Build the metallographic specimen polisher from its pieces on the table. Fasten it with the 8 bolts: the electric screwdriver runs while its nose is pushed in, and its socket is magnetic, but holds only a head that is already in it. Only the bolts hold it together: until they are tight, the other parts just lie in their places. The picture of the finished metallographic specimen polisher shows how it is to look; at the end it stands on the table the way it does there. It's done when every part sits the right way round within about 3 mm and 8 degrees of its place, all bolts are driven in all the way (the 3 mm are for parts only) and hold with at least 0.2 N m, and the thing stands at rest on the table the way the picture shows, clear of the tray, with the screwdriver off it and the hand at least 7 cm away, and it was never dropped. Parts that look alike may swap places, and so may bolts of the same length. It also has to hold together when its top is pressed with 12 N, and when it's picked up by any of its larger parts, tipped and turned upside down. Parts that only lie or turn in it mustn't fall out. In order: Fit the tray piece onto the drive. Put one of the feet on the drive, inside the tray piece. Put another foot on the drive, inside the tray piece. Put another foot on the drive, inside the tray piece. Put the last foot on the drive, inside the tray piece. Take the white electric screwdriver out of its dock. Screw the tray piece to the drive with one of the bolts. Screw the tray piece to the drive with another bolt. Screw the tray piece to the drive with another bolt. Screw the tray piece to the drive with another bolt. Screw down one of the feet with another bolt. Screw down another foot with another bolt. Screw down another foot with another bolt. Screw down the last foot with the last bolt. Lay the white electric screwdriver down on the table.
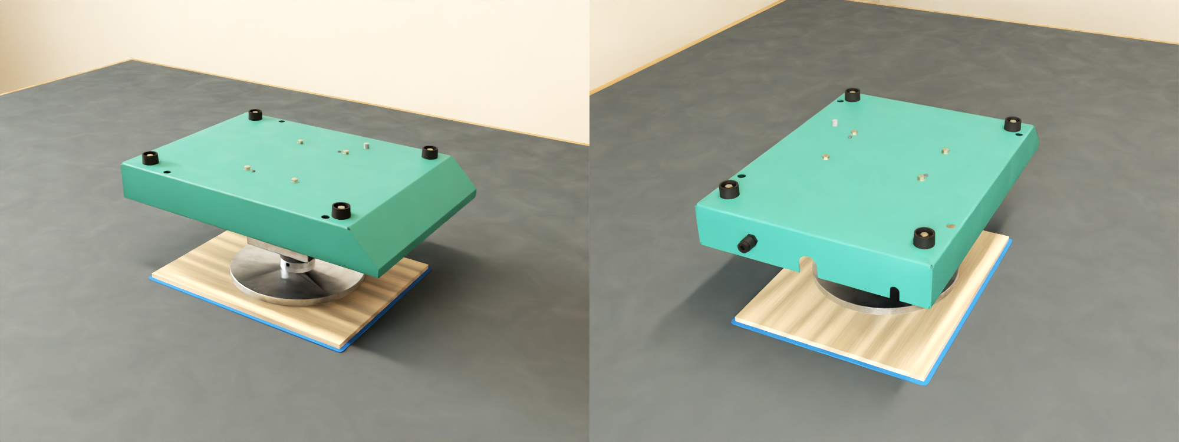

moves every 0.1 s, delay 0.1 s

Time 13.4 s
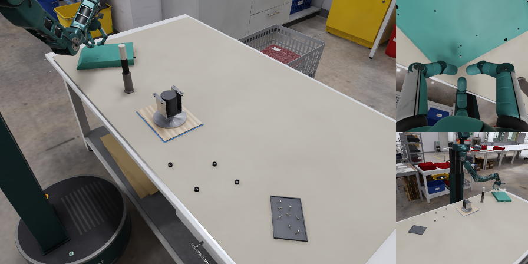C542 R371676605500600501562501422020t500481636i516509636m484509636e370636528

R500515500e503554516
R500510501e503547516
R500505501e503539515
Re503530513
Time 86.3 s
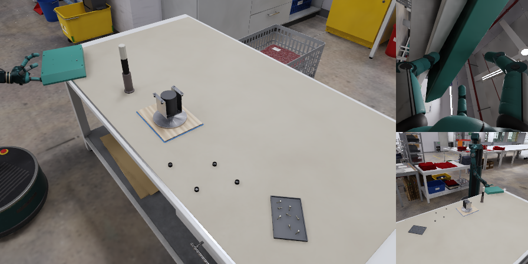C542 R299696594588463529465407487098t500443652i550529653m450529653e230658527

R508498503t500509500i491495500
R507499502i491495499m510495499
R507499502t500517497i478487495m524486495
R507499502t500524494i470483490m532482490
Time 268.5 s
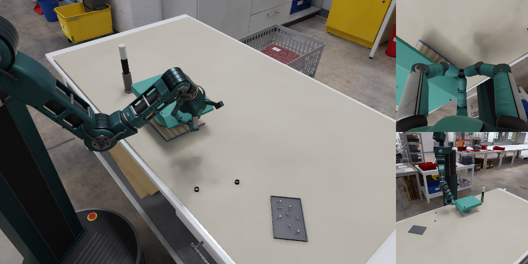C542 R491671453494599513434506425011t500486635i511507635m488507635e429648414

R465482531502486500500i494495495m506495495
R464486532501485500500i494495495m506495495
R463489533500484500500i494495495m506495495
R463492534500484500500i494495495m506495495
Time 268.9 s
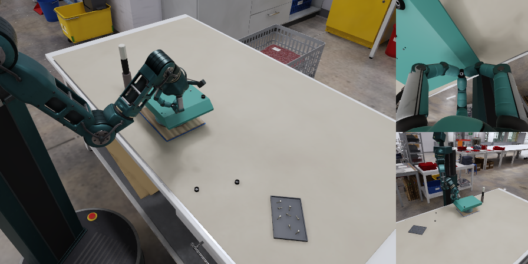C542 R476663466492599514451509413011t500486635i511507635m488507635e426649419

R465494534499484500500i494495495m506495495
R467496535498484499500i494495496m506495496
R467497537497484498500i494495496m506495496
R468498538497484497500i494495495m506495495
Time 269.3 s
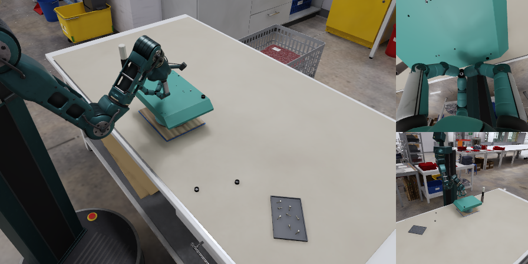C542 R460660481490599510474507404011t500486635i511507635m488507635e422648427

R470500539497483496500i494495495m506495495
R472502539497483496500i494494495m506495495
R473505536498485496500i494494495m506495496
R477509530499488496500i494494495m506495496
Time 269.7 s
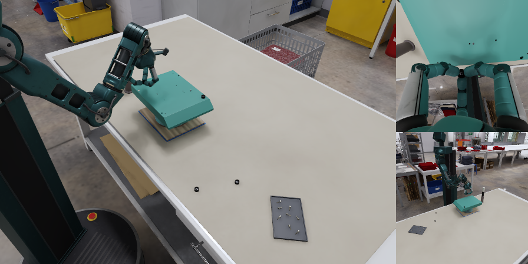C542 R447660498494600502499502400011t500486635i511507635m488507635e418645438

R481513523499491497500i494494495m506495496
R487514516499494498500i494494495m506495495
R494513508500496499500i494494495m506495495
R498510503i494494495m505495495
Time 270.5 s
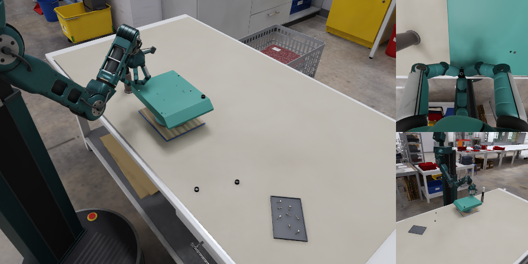C542 R438669509499600500515500401011t500486635i511507635m488507635e413644443

R500500500t500505497i494494495m505494496
Ri494494495m505494496
R500500500500500499500i494494495m505494496
Ri494494495m505494496
Ri494494495m505494496
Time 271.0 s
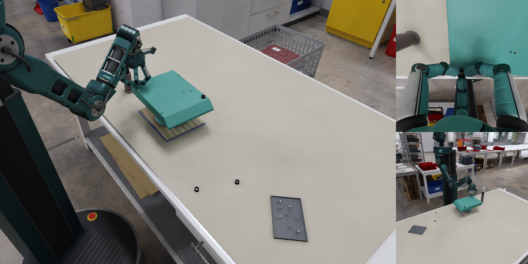C542 R438669509500600500515500401011t500486635i511507635m488507635e413644443

Ri494494495m505494496
Ri495494495m505494496
Ri495494495m505494496
Ri495494495m505494496
Ri495494496m505494496
Ri495494496m505494496
Ri495494496m505494496
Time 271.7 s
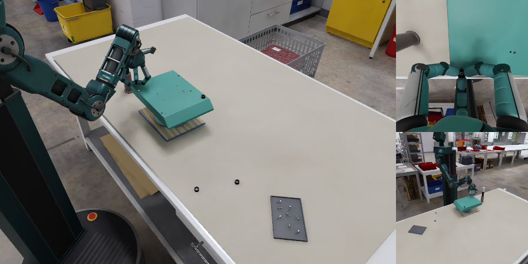C542 R438669509500600500515500401011t500486635i511507635m488507635e413645443

Ri495494495m505494496
Ri495494495m505494496
Ri495494495m505494496
Ri495494496m505494496
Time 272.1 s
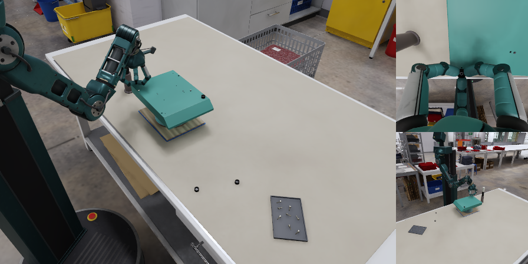C542 R438669509500600500515500401011t500486635i511507635m488507635e413645443

Ri495494496m505494496
Ri495494496m505494496
R501503500i495494495m505494496
R501506500i495494495m505494496
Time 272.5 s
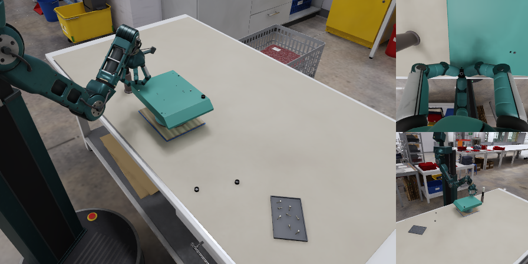C542 R438669509500600500515500401011t500486635i511507635m488507635e413645443

R501506500i495494496m505494496
R500504501i495494496m505494496
R500503500i495494496m505494496
R500503500i495494496m505494496
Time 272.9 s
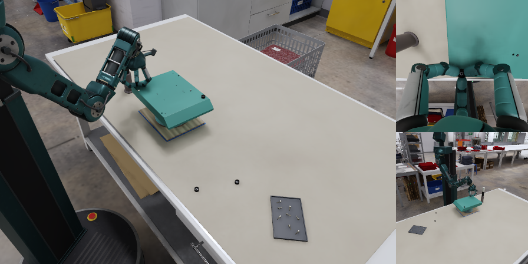C542 R438671510500600500515500401011t500486635i511507635m488507635e412645442

Ri495494496m505494496
Rt500504498i496495497m504496497
Rt500501499i499498499m501498499
Rt500499500i501500500m499500500
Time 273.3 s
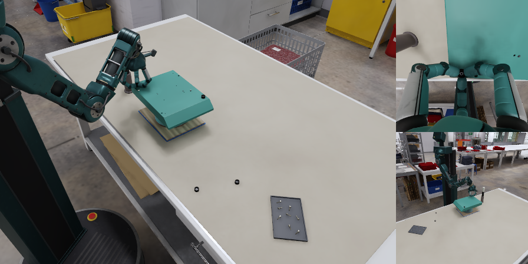C542 R438672510500600500515500401011t500486635i511507636m488507635e412645442

Rt500498500i501501500m499501500
Rt500498500i502501500m498501500
Rt500498500m498501500
Ri502501500
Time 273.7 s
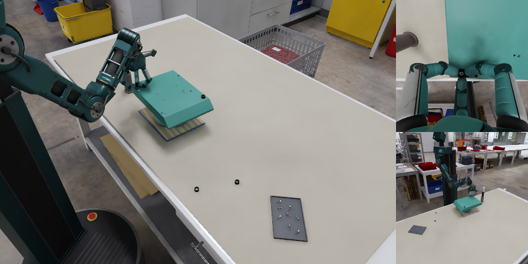C542 R438672510500600500515500401015t500483636i513508636m486508636e412645442

Ri502501500m498501500
Rt500498500i503502500m497502500
Rt500495501i505503501m495503501
Rt500495501
Ri503502500
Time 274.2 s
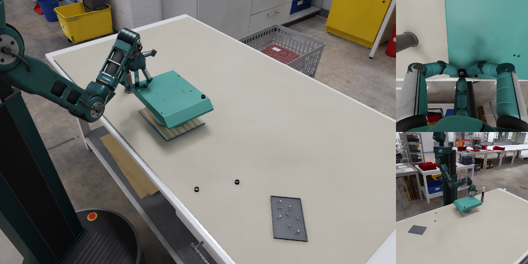C542 R438672510500600500515500401023t500480636i517510636m483510636e412645442

hold
hold
R500499500t500499500i502501500m498501500
R500495500
R500490500t500498500
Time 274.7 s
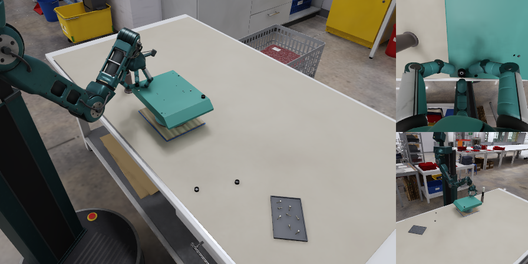C542 R438671510500600500515500401031t500477637i521512636m480512637e412645442

R500485499m499501500
R500484499500500501500
R500490500
R501497500500500500500
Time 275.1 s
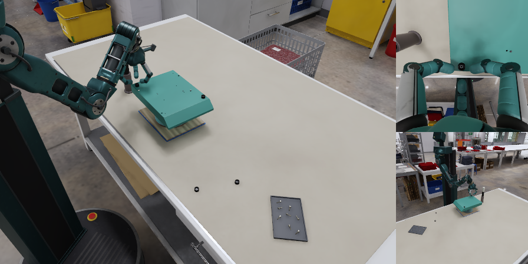C542 R438665509499600500515500401033t500475636i521512636m478513637e413644444

hold
R500500500
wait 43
R500500499
R503500495500501500500
R506499491500503500500t500501500m501500500
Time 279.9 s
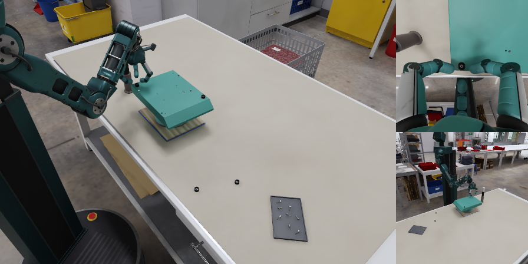C542 R439665509500600500515500401033t500475636i521512636m478513637e414643444

R512499484500506501500
R517500478500509501500i499500500
R521501471500511500500
R524501464500513500500m501499500
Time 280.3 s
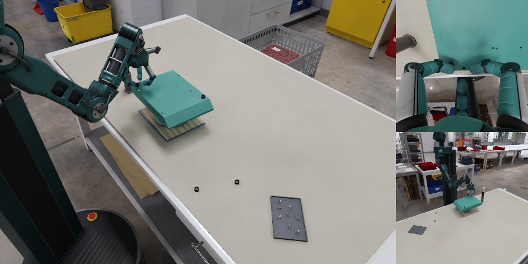C542 R443665503499600500507500400032t500476636i521512636m479512637e415645440

R524501460500514501500
R524500458500515501500
R523501457499515500500
R522502456499515500500
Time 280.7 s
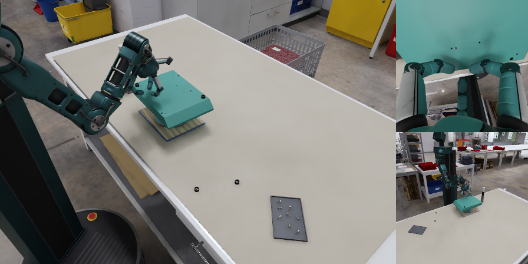C542 R454665486498600501486501401031t500476637i521512636m480512637e417649431

R522501456499515500500
R523500455499515499500
R523501456499515499500
R522501456499515499500
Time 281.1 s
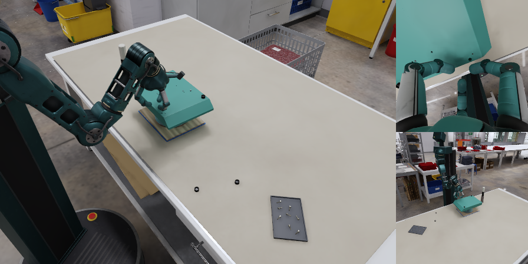C542 R464666467499600501464501407031t500476637i521512636m480512637e418652421

R520502457499515500500
R518503459499514500500
R514504466499512499500
R510504473499509499500
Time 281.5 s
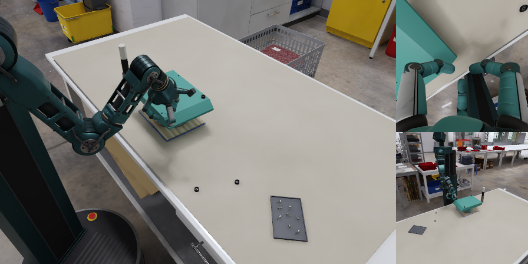C542 R473667448499600501444500417031t500476637i521512636m480512637e419653413

R506503481499506500500
R504502488499504500500
R502501494
hold
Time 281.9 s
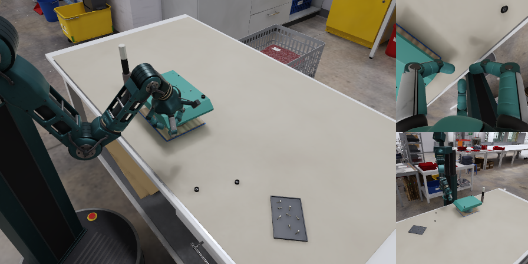C542 R476668439499600500436500423031t500476637i521512636m480512637e418654410

hold
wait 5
R500501500
R500506500e500506500
R500514500e500514500
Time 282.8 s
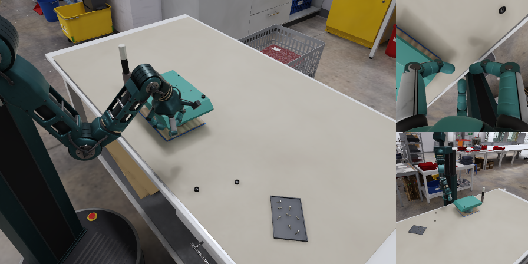C542 R476668439500600500435500424031t500476637i521512636m480512637e418654410

R500521500e500522500
R500526500e500527500
R500529500e501531500
R500530500e502534501
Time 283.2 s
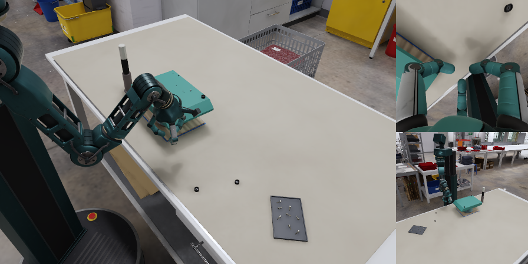C542 R476677439500600500435500424031t500476637i521512636m480512637e417662410

R500529500e504536501
R499526500e505535502
R499521500e507532502
R500514500e508526502
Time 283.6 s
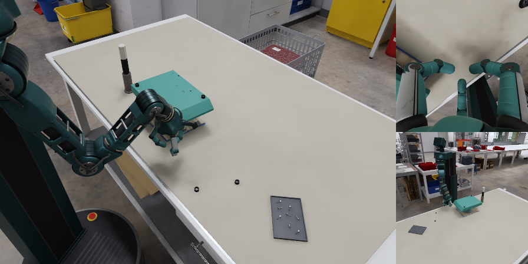C542 R476690439499600500435499424031t500476637i521512636m480512637e416672409

Re507516502
hold
hold
hold
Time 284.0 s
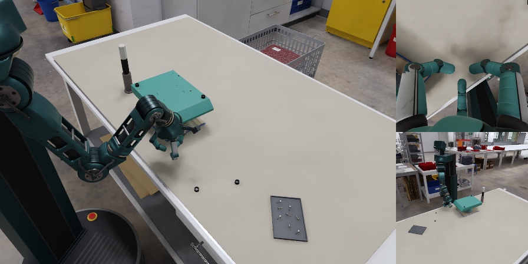C542 R476693439500600500435500424031t500476637i521512636m480512637e418679410

hold
hold
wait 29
R500500499500501500500
R503500496500502500500
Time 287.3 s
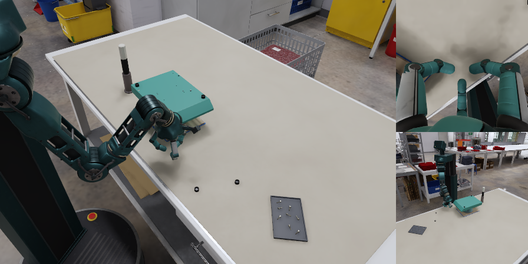C542 R476693439500600500435500424031t500476637i521512636m480512637e418679410

R507500492500503500500
R512500485500505500500
R517500477500507500500
R522500469500510500500
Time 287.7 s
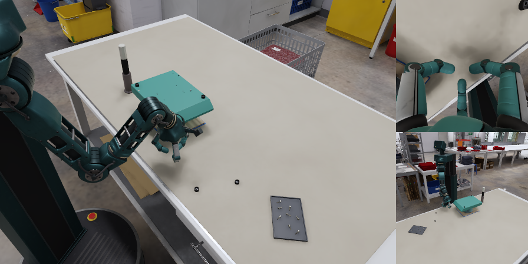C542 R479693435499600500432500427031t500476637i521512636m480512637e419678409

R526500462500512500500
R527500459500513499500
R526501459500513499500
R522504464499511499500
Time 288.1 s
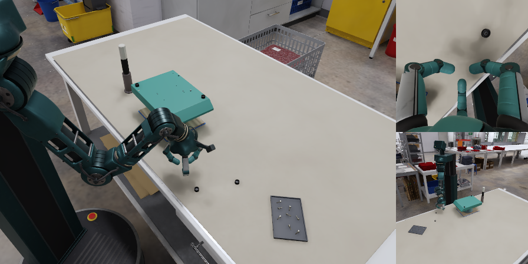C542 R490693420499600501420500440031t500476637i521512636m480512637e425676404

R518507471499509499500
R513510480500506500500
R508510487500503500500
R504509494
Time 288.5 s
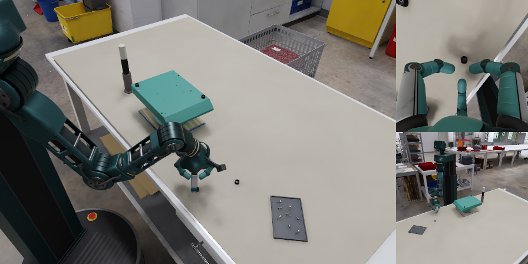C542 R498696407500600501413500451031t500476637i521512636m480512637e428675399

R501508499
hold
R500501500
hold
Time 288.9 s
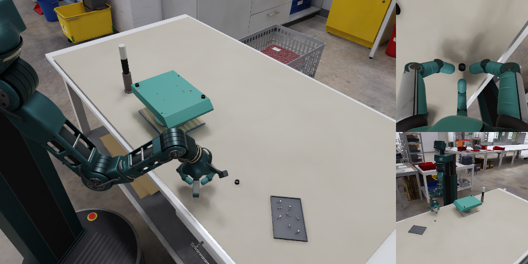C542 R499699405500600500412500452031t500476637i521512636m480512637e427675399

R500500500500501500500
hold
hold
hold
hold
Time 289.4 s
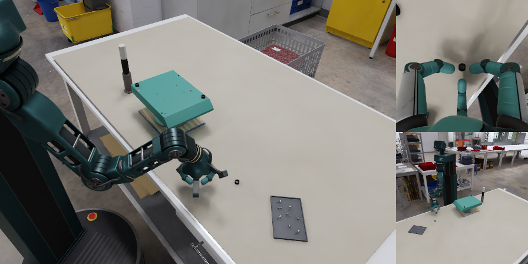C542 R499699405500600500412500453031t500476637i521512636m480512637e427675399

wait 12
R500502500
R500505500
R500507500
R500507500
R500507500t500501499i499499499m502499499
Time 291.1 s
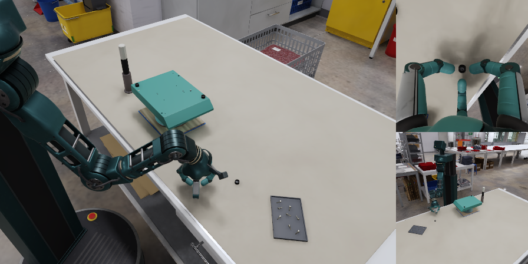C542 R499701405500600500412500453031t500476637i521512636m480512637e426676399

R500506500t500503498i496497498m505497497
R500505500t500505497i493496496m507496495
R500504500t500506498i492496496m508496496
R500503500t500499502i502501502m497502503
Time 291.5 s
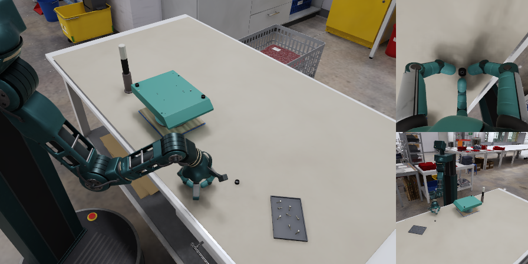C542 R499704405500600500412500453023t500479635i517510634m484509634e425676399

R500502500
hold
Rt500498501
Rt500500501m500500501
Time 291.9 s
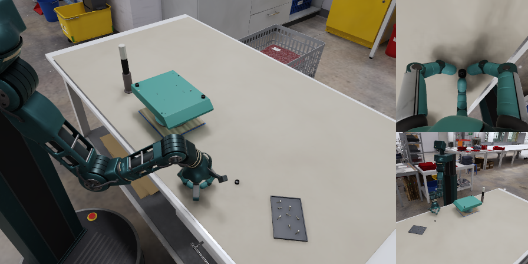C542 R499704405500600500412500453025t500479636i518510636m482510636e425676399

Rt500503499i497498498m504498498
Rt500505497i493496496m507496496
Rt500507497i491495496m508495495
hold
Rt500504499i496497498m504497498
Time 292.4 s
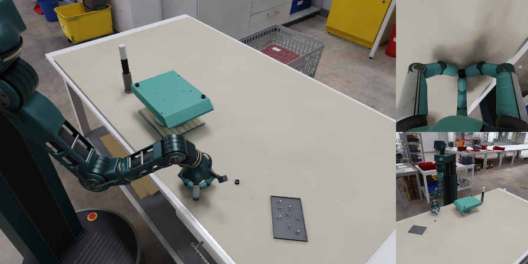C542 R499705405500600500412500453014t500483634i513507633m488507633e425676399

Ri495497498m505497498
Rt500504499
hold
Rm506497497
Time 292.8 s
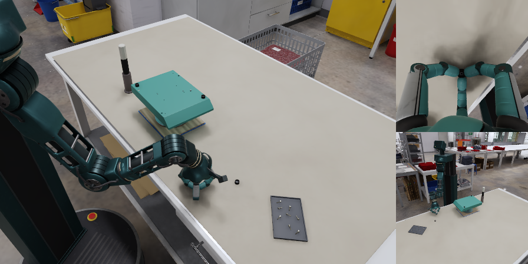C542 R499705405500600500412500453011t500485634i512507634m488507634e425676399

hold
Ri494497496
hold
hold
hold
